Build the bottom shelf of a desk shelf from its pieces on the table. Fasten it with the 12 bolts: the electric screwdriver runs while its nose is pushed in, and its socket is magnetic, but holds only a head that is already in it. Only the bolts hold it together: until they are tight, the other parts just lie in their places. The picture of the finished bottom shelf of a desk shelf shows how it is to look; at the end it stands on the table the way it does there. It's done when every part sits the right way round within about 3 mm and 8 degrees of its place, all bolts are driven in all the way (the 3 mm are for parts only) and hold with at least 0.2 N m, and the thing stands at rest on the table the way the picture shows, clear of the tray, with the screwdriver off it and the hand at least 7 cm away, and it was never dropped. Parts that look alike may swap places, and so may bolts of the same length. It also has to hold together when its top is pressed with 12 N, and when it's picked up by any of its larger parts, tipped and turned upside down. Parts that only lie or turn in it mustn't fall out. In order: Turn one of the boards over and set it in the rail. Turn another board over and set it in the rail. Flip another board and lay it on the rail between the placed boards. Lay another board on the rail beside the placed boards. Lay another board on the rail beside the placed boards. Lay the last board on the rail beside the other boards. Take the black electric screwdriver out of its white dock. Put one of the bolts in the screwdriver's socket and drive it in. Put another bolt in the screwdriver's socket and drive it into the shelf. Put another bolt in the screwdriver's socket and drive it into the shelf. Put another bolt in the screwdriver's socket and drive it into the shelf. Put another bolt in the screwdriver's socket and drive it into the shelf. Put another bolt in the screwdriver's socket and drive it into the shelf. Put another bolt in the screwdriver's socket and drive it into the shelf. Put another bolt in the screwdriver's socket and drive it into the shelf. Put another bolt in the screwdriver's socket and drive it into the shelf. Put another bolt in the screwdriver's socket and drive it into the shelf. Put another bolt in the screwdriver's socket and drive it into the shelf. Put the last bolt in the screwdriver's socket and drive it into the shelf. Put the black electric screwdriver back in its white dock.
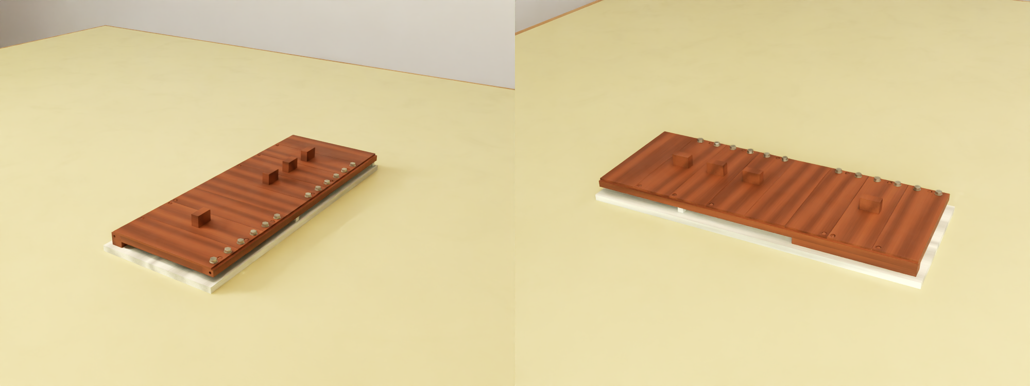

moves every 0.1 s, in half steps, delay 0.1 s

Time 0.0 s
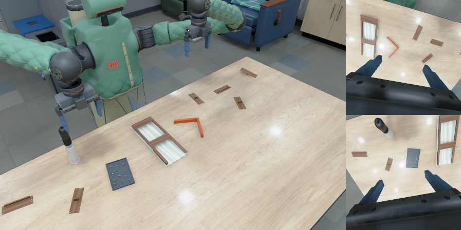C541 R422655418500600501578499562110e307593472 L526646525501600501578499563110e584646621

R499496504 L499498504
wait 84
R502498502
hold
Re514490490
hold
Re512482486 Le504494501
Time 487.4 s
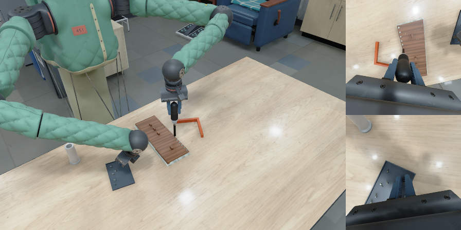C541 R440734438457586526552500586010e351628410 L499693472499600500401499485032e557627585

R498502502
hold
R498498502500500500490
hold
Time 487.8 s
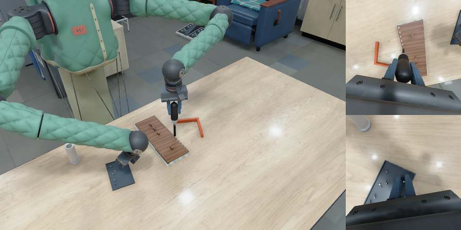C541 R440735438457586526552500586010e352629411 L499693472499600500401499485032e557627585

hold
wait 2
L498496500
L498498498
L498500500
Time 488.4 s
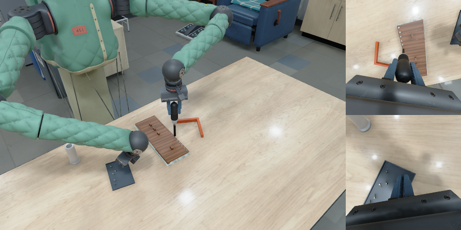C541 R440735438457586526551500586006e352629411 L499693472499600500401499485032e557627585

L498502502
L500502502
L500502500
hold
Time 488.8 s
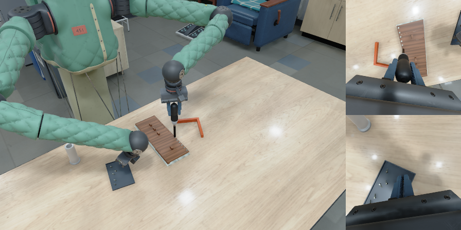C541 R440735438457586526551500586006e352629411 L499694472499600500401499485032e557628584

hold
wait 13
L498496502
L497498504
L497500504
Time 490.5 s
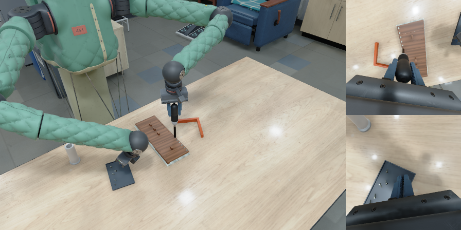C541 R440735438457586526551500586006e352629411 L499695472499600500401499485032e557628584

L498500502
L498498502
hold
hold
hold
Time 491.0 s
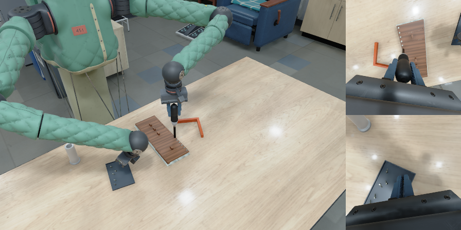C541 R440735438457586526552500586006e352629411 L499695472499600500401499485032e557628584

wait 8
R500496502498502500500
R500484502498512498500 L498500502
R498474502496524497500 L498502502
R497476504497540495500 L498504502
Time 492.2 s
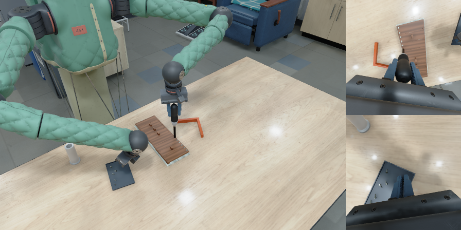C541 R440734438458587526555501584006e351629410 L499695472499600500401499485032e557628584

R497484504497552495500e464504497 L499506504
R496488501500556498500 L500508502
R494492501502556498500 L500508502
R492500501504558501500
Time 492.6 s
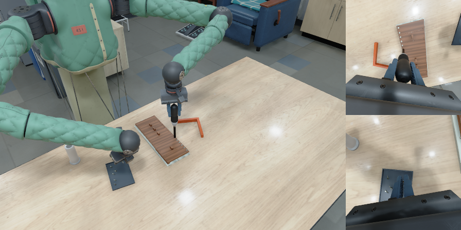C541 R440731439469588535577501564006e341628409 L499696472499600499401499485032e557629585

R494506501506554503500
R498512500504538503500e486518502
R500516502502518500500
R500512502 L499506504
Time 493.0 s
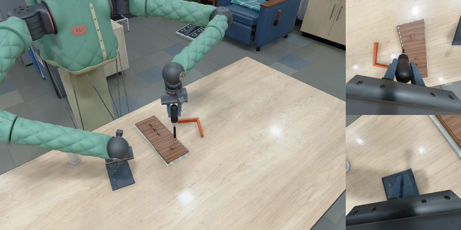C541 R439732438485587547596501529006e332631409 L499696472499600500401499485032e557629585

R499506504
R499502504
R500502502500500500514
R500500502500500500505
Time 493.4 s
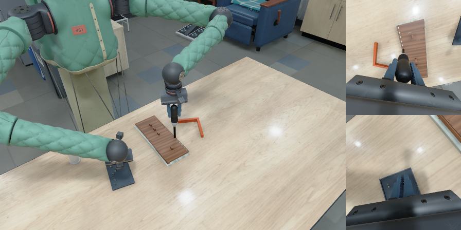C541 R439735439487587549597501524006e331632410 L499697472499600500401499485032e557629584

hold
R500496502
hold
hold
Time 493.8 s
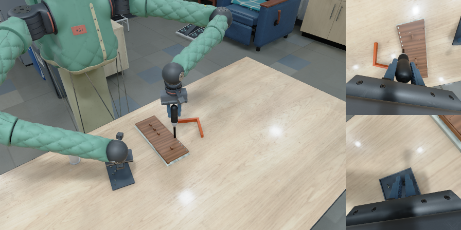C541 R439735439487586549597501524011e331632410 L499697472500600500401499485032e557629584

R500496502
R500488502 L500506502
R500480500498502500500
R501472496490504500500
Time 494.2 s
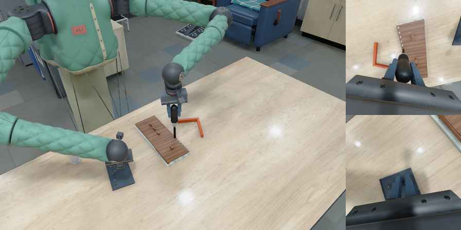C541 R439734439487586549597501524011e331632410 L499697472499600500401499485032e557629584

R499474492478510499503
R500482488460518498500
R500494486448524496495e507454497
R502500486443528491500 L499504504
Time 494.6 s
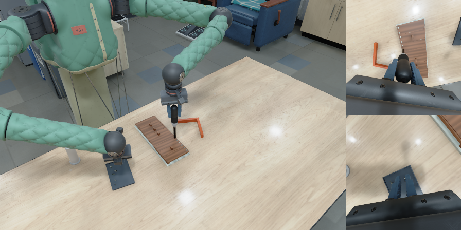C541 R439730437490592539598503518014e329626409 L499697472499600500401499485032e557629584

R502504486447526490500
R501514492469516493500
R501516494 L500504502
R500512498498502500500
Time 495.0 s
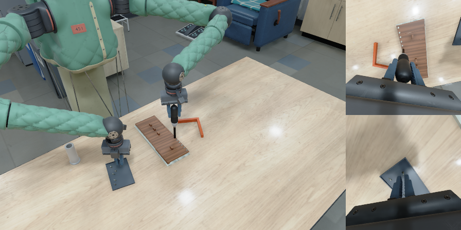C541 R439732434500600501600500498008e330619409 L499697472499600499401499485032e557628584

R500502500
hold
hold
hold
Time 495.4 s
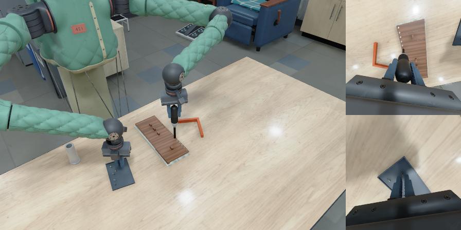C541 R439734433500600501600500497008e330620409 L499697472499600500401499485032e557628584

hold
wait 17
R500498502498498500500
R500502500500494500500
R500504500500492500500
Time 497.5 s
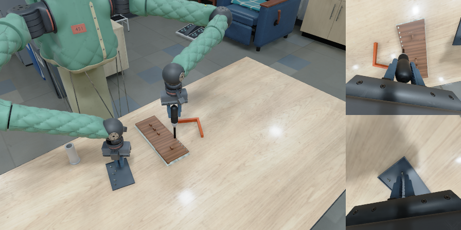C541 R439734433500600500600500498008e330620409 L499697472499600500401499485032e557628584

R500504502
R500504502
R500504502
R500502502
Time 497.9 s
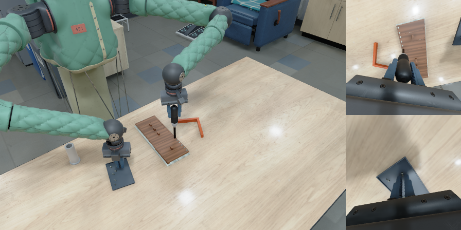C541 R440735433500600500600500501008e330620409 L499697472499600500401499485032e557628584

R500502502
R500502502
R500502502
R500500502
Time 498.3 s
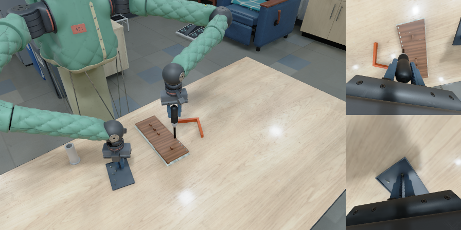C541 R440736433500600500600500501008e331621409 L499697472499600500401499485032e557628584

hold
R498498502500500500492
hold
hold
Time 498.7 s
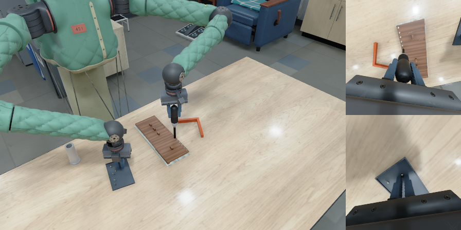C541 R440736433500600500600500501007e331621409 L499697472499600500401499485032e557628584

R500498502
hold
hold
hold
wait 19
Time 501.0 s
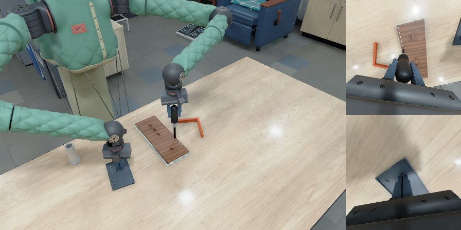C541 R439736433500600500600500501002e331621409 L499697472499600500401499485032e557628584

hold
R500494502
R501480504 L500496502
R507464507503504496500 L497492506498500498500
R518458517510518489500 L489494517491500493500
R526462528519530481500 L482498528483500489500
